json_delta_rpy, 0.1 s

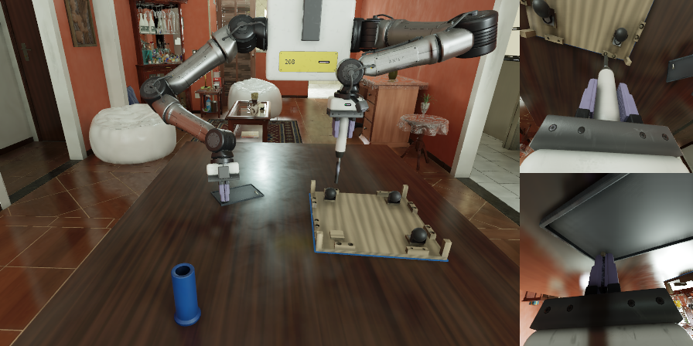R 435 -275 22, 40 8 -91, -20 98 0, 2. L 375 77 213, 3 -1 -100, 0 -100 1, 30. Base. Camera 1295 -159 466, -92 -1 -39, -1 100 1

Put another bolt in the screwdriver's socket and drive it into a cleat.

{"right": {"position": {"x": -0.1, "y": 0.2, "z": 6.5}, "grip": 0.00}, "left": {"grip": 0.01}}
